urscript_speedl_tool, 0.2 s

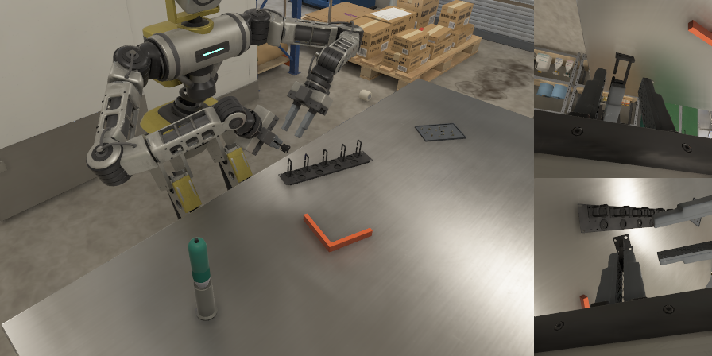R 24 647 970, 52 71 49, 54 -71 46, 4. L 70 634 1013, -48 75 -46, 69 0 -72, 39. Base. Camera 1590, 0 62 78, 100 0 0

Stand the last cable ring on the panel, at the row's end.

speedl(in_tool([0.003, 0.002, -0.004, 0.18, -0.02, 0.73]), a=5) # right
rq_move(255) # right
speedl(in_tool([0.106, 0.005, -0.078, 0.00, 0.37, 0.00]), a=5) # left
rq_move(166) # left
set_base([0.000, 0.000, 0.00])
